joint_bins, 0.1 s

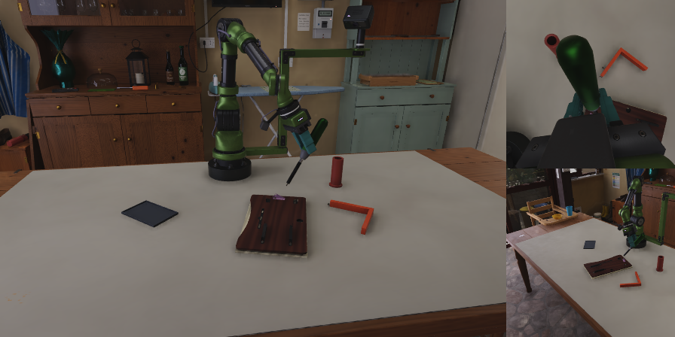R joints 9 0 33 124 19 56 -114, 279 224 183, 3 46 -89, 98 18 13, 33. Camera 1257 -93 507, -92 14 -36, 15 99 0

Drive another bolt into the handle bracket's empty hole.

135 128 120 132 141 138 108 0
